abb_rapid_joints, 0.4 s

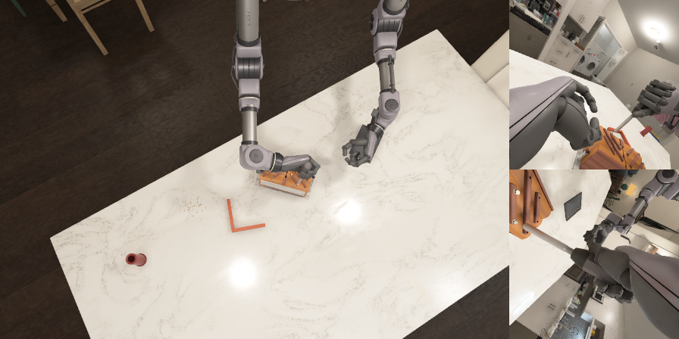R joints 17 1 63 -102 78 -3, 543 -18 273, 72 64 -26, -68 73 -8, 0, tips 64 97 78, 20 32 76, 5 29 63, -10 28 59, -27 40 71. L joints -15 5 99 86 -36 -9, 433 101 199, 27 -93 -26, -96 -26 -6, 1, tips 15 -35 108, 22 -58 110, 5 -44 74, -11 -40 66, -27 -38 59. Torso joints 630. Base. Camera 820 -215 1358, -29 0 -96, 2 100 0
T_ROB_R: MoveAbsJ [16.5,0.8,63.3,-102.2,78.4,-2.5], vmax, fine, tool0;
T_ROB_R: g_MoveTo 0.0;
T_ROB_R: Set_thumb [64.0,96.6,78.5];
T_ROB_R: Set_index [20.4,32.4,76.2];
T_ROB_R: Set_middle [5.0,28.9,63.0];
T_ROB_R: Set_ring [-10.4,28.0,59.3];
T_ROB_R: Set_little [-27.3,39.7,71.1];
T_ROB_L: MoveAbsJ [-14.7,4.7,98.6,86.3,-35.7,-8.8], vmax, fine, tool0;
T_ROB_L: g_MoveTo 1.0;
T_ROB_L: Set_thumb [15.4,-34.8,108.5];
T_ROB_L: Set_index [21.8,-57.9,109.8];
T_ROB_L: Set_middle [5.0,-43.6,74.4];
T_ROB_L: Set_ring [-11.3,-40.2,66.2];
T_ROB_L: Set_little [-27.1,-37.8,59.5];
Set_torso [629.9];
Set_base [0.0,0.0,0.0];

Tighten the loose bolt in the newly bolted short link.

T_ROB_R: MoveAbsJ [15.9,1.1,64.1,-102.1,78.6,-2.2], vmax, fine, tool0;
T_ROB_R: Set_thumb [64.9,95.2,80.2];
T_ROB_R: Set_index [20.5,33.2,71.9];
T_ROB_R: Set_middle [5.0,30.6,59.2];
T_ROB_R: Set_ring [-10.4,29.2,55.6];
T_ROB_R: Set_little [-27.6,40.3,70.0];
T_ROB_L: MoveAbsJ [-14.7,4.6,98.5,86.4,-35.7,-9.0], vmax, fine, tool0;
T_ROB_L: g_MoveTo 1.2;
T_ROB_L: Set_thumb [15.5,-34.5,108.5];
T_ROB_L: Set_index [21.6,-57.1,109.7];
T_ROB_L: Set_middle [5.0,-43.0,74.4];
T_ROB_L: Set_ring [-11.4,-39.6,65.7];
T_ROB_L: Set_little [-27.3,-37.7,59.6];
